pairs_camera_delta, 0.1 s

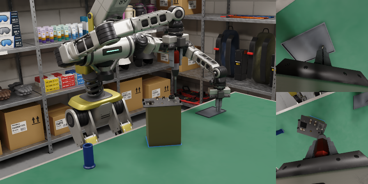R 161 -123 1412, 3 95 30, 80 -20 56, 33. L 442 94 1810, 4 95 30, 100 -5 2, 2. Base. Camera 1420, -4 -95 -30

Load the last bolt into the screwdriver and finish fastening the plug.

R: position x=+0 y=-1 z=+0 rotation rx=+0.0 ry=+0.0 rz=-0.1 grip=-10 | L: position x=+0 y=-8 z=-2 rotation rx=-0.1 ry=+0.0 rz=-0.1 grip=-2
